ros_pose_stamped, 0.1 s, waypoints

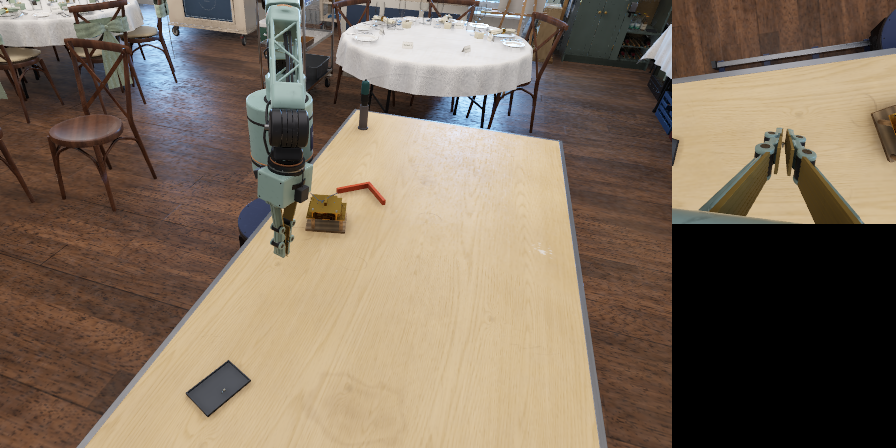R 15 -978 101, -9 -4 -100, 62 78 -8, 6. Base. Camera 57 -1915 867, 9 80 -59, 100 -9 2
pose: {position: {x: 0.0154, y: -0.9777, z: 0.1007}, orientation: {x: -0.329, y: -0.943, z: 0.032, w: 0.036}}
gripper: {position: 0.0059}
base: {forward: 0.0000, left: 0.0000, turn_left: 0.000}

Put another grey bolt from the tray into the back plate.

pose: {position: {x: 0.0357, y: -0.9344, z: 0.1107}, orientation: {x: -0.233, y: -0.964, z: 0.060, w: 0.112}}
gripper: {position: 0.0001}
base: {forward: -0.0003, left: -0.0006, turn_left: 0.000}
